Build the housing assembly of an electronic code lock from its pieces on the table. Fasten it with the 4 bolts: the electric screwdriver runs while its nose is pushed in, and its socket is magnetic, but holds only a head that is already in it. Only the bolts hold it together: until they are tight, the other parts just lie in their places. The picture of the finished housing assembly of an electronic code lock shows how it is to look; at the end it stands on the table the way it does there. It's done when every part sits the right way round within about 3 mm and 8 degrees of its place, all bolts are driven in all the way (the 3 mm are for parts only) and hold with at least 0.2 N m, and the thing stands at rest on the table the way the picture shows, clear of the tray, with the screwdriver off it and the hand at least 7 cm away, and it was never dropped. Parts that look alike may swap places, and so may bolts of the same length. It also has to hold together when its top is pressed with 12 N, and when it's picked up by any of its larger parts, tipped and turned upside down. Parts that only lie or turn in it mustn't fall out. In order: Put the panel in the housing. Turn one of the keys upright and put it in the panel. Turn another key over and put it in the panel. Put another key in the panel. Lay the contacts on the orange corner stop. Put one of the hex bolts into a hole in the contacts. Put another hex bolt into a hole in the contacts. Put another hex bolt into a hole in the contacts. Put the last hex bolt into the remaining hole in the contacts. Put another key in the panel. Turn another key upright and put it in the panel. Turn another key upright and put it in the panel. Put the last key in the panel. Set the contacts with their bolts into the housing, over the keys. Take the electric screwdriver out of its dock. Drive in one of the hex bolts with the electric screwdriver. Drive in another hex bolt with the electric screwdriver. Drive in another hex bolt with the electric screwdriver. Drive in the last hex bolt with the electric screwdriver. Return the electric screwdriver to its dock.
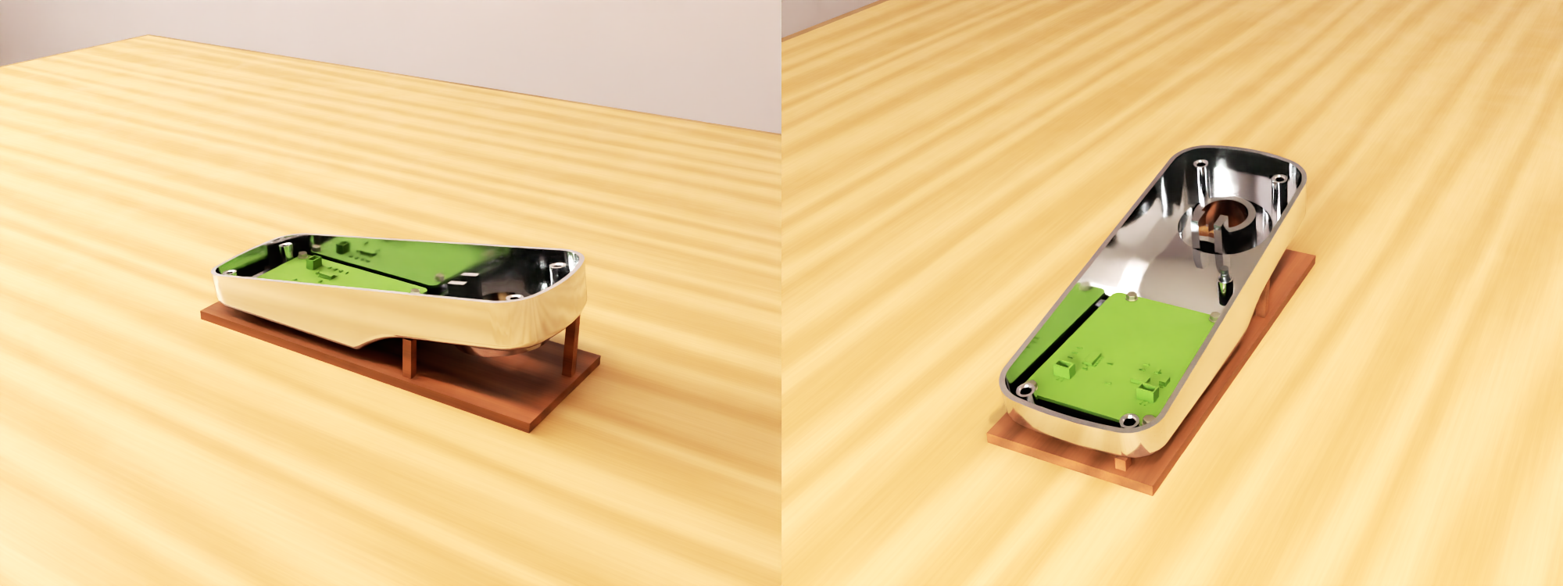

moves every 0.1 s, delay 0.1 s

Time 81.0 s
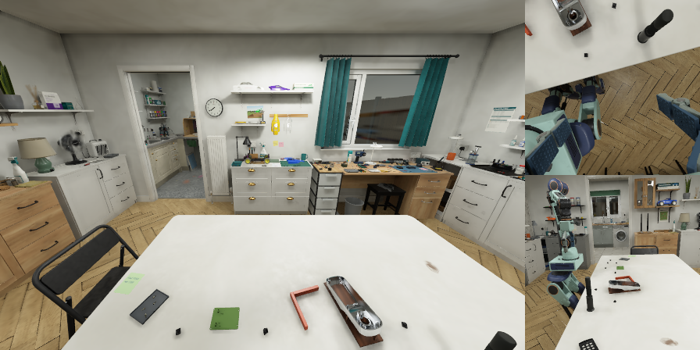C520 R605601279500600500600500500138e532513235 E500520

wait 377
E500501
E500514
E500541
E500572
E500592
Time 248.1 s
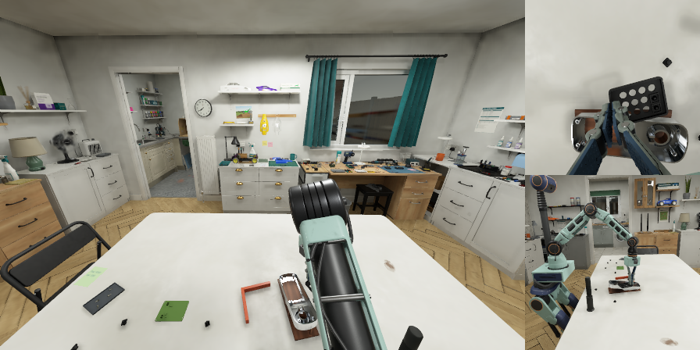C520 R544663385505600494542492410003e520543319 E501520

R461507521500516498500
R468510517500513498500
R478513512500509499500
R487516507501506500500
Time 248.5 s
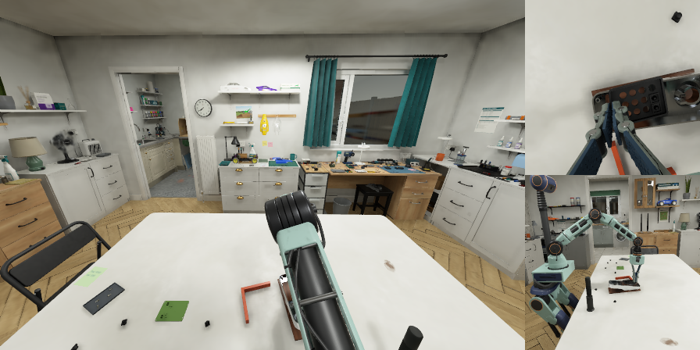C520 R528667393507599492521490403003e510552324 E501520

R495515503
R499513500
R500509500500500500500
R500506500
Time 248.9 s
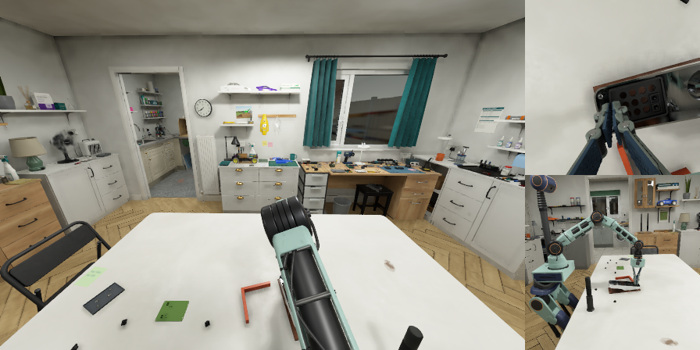C520 R526673394507599492517491402003e508556326 E501520

hold
hold
hold
hold
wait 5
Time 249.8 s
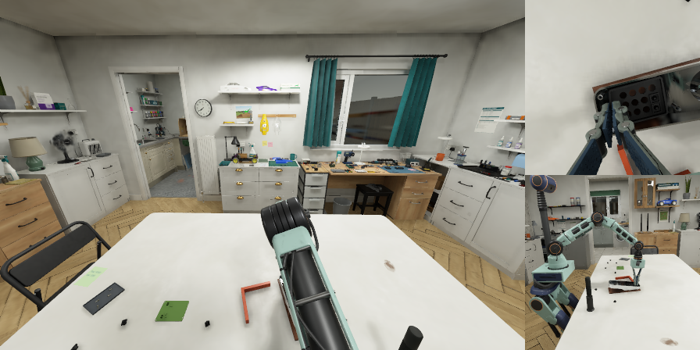C520 R526674394507599492517491402003e508557327 E501520

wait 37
R500502500
R499505499499500500500
R498507499
R498507499500500501500
R499506499500500501500
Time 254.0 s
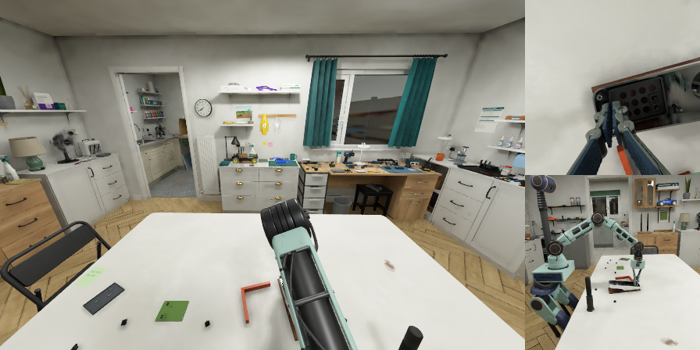C520 R525676394507599491517490402003e508558328 E501520

R500505500
R499503501
R498501501
R498500502500500501500
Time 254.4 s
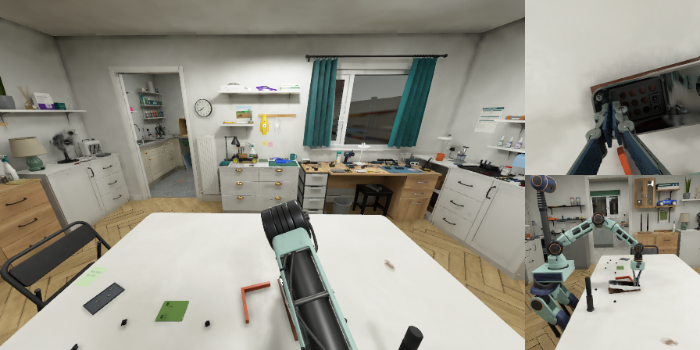C520 R525678394506599491517490402003e508559328 E501520

R498500503500500503500
R500500503500500504500
R500500502500501504500
hold
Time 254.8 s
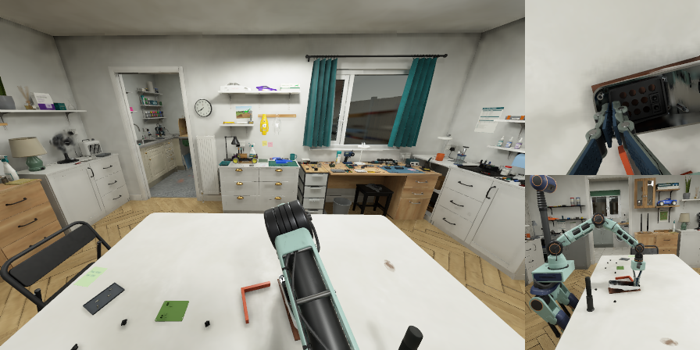C520 R525678395503600491518490402003e510560329 E501520

R499500501503500501500
R499500501504500501500
R499500501504500501500
R500500501504500501500
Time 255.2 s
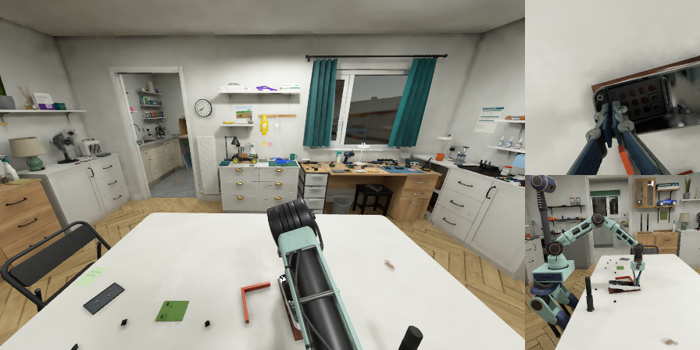C520 R525678395500600493517494402003e511558329 E501520

R500499501504500501500
R500499501503500501500
R499500501501500500514
R499500501501500500504
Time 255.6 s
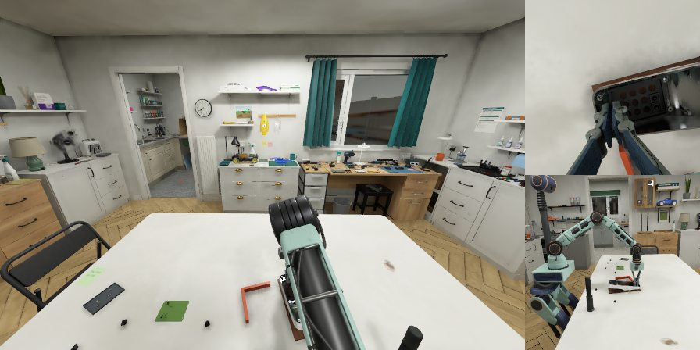C520 R525678394499600498517498402003e512555327 E501520

hold
hold
R501500500
hold
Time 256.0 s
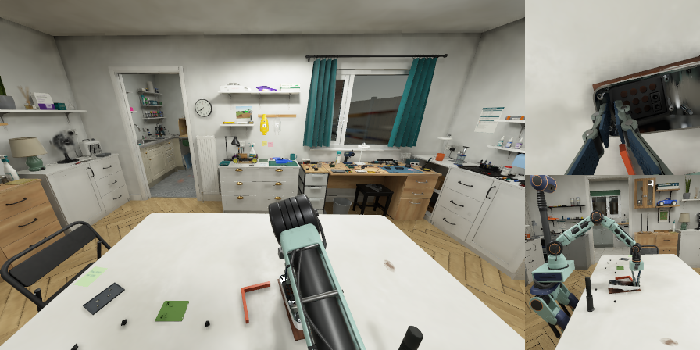C520 R525678395499600499517499402010e512555327 E501520

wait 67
E500503
E500518
E500540
E500553
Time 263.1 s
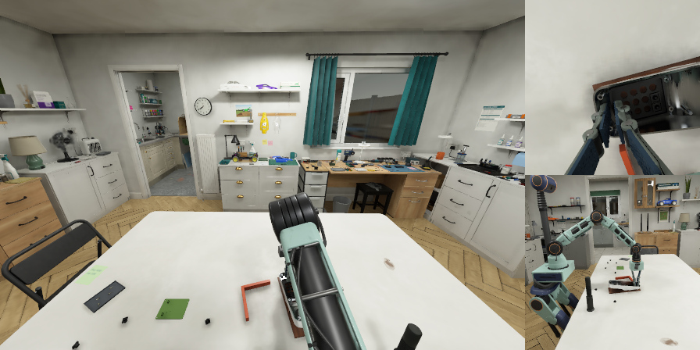C521 R525678395499600499517499402010e512554327 E501521

E500546
hold
hold
hold
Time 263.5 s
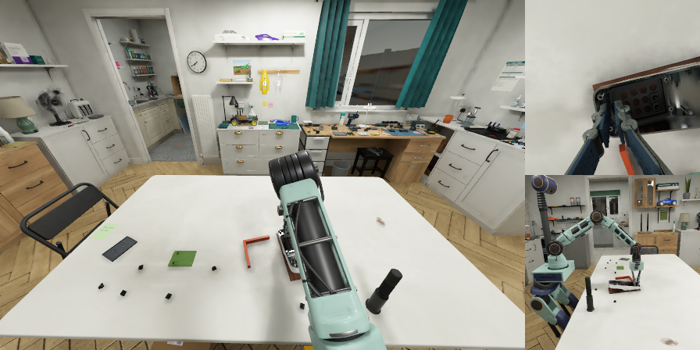C532 R525673395499600499517499402010e512549327 E501532

hold
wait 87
R500499500
R500497500
R500491500
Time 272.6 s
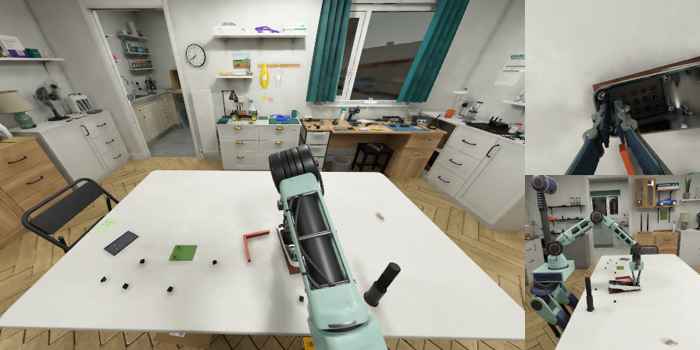C533 R525672395499600499517499402010e512549327 E501533

R500484499
R497479497500497500515
R490479495500493500500
R480482491500487500500
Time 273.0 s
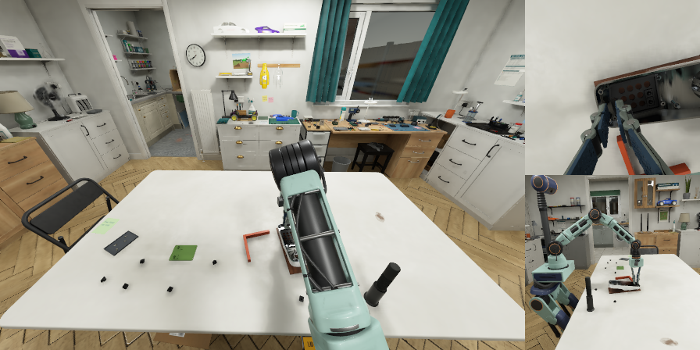C533 R524665395499600499520500402021e512545325 E501533

R468485485500479500500
R461488481500474500500
R457492478500472500500
R458495477501472500500
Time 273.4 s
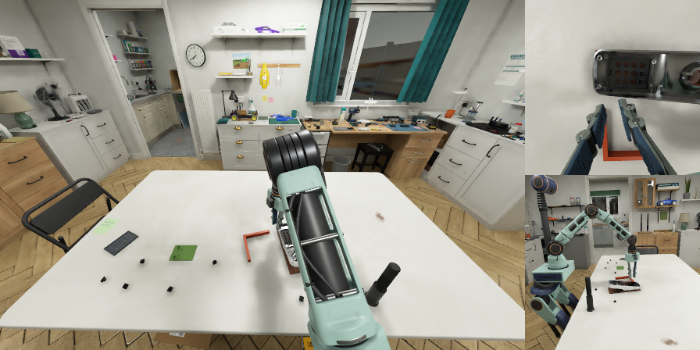C533 R510659388499600500550500414025e508538318 E501533

R456497475502470500500
R457498475502470500500
R457499476502470501500
R459499477503471501500
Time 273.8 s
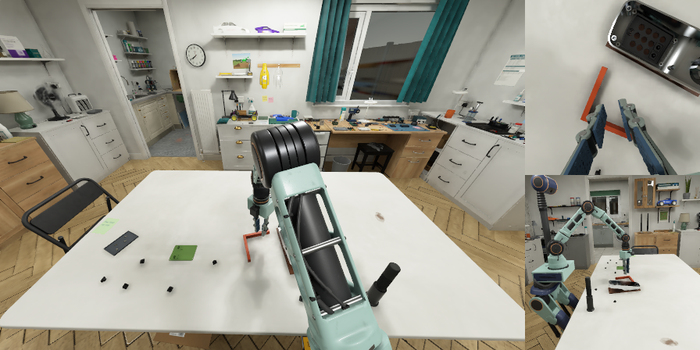C533 R492658377499600503583502444025e504531310 E501533

R457499476503470500500
R455499475503469500500
R456500476503470499500
R458501477504472499500
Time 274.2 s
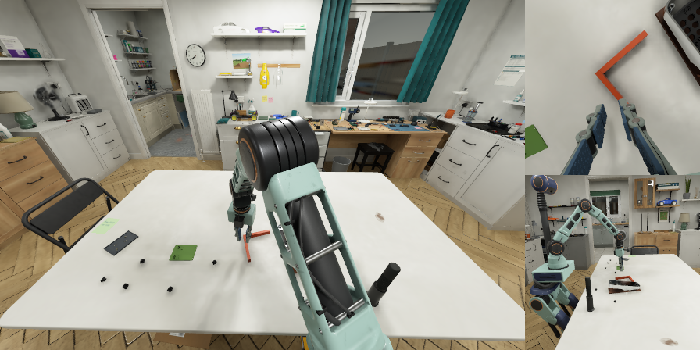C533 R473657367497600506599504487025e500528304 E501533

R458504477504472499500
R459509477503472499500
R463514480503475499500
R470517484503479499500
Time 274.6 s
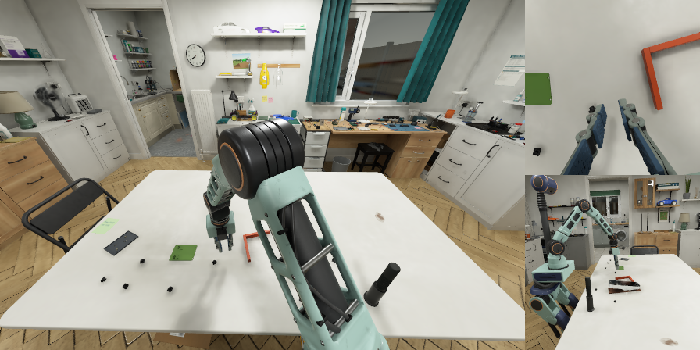C533 R455660357495599510596501529025e495527300 E501533

R478519487502484500500
R485518491501489500500
R494514496
R499508499
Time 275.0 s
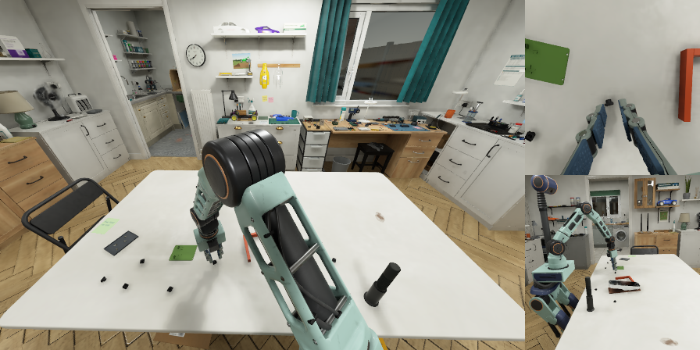C533 R447668352494599512588499548025e489531301 E501533

R500503500
R500501500500500500500
hold
hold
hold
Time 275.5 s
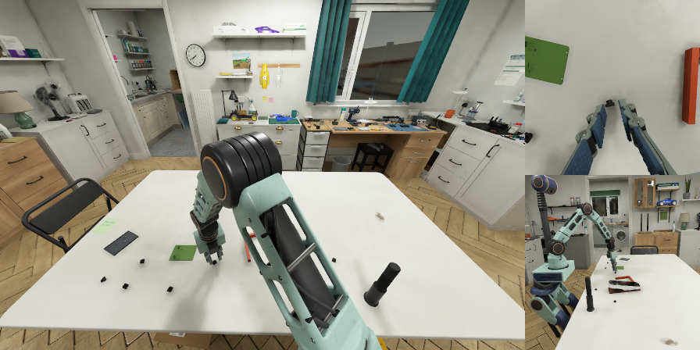C533 R447669353494599512588499548025e488533302 E501533

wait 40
R499502500
R498505500
R497508500
R497509500500499500500
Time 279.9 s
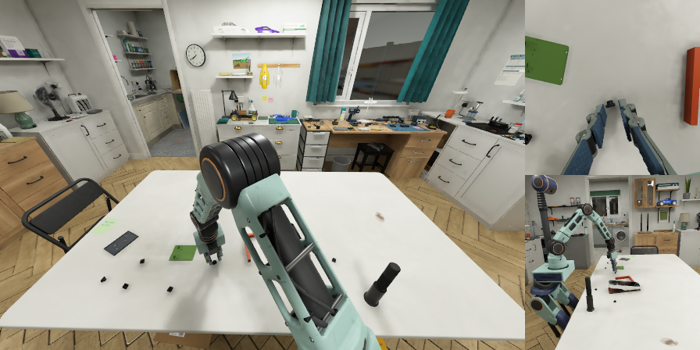C533 R446671353494599512588499548025e487533302 E501533

R498509500
R499508500
R500505500
R500503500
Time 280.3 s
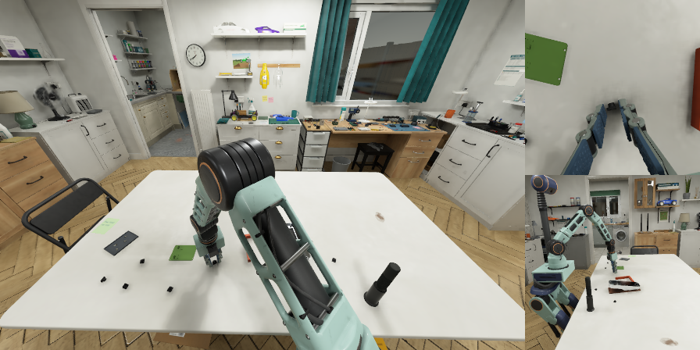C533 R445675352494599512587499549025e486536304 E501533

hold
hold
hold
R500500500500500500484
hold
